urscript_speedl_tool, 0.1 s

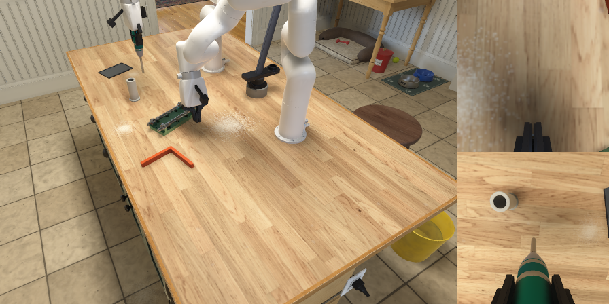R -394 526 1356, 0 100 1, -57 -1 82, 37. L -123 712 1037, 11 95 -30, -86 -6 -50, 2. Camera 771, 0 66 76, 100 0 0

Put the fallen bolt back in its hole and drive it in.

speedl(in_tool([0.000, 0.000, 0.000, 0.00, 0.00, 0.00]), a=5) # right
rq_move(255) # right
speedl(in_tool([0.059, 0.026, 0.027, -0.12, 0.50, 0.43]), a=5) # left
rq_move(254) # left
